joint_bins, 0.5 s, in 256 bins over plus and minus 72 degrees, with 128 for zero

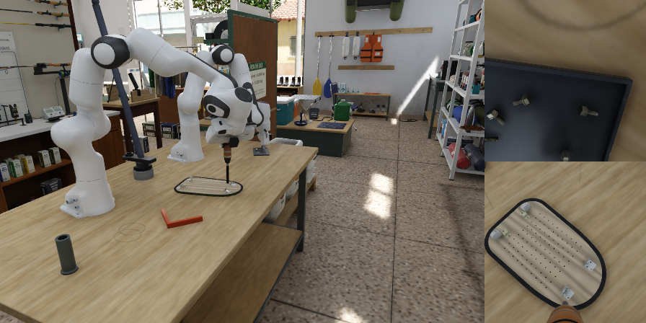R joints 10 17 17 113 30 69 53, 511 -37 234, -46 38 -80, 66 75 -2, 33. L joints -43 25 0 143 1 13 -11, 395 675 23, 0 0 -100, -55 84 0, 12. Camera 1134 -1221 605, -40 86 -32, 91 42 -2

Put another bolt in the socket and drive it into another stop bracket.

128 128 128 128 128 128 128 73 128 127 128 126 128 130 128 37
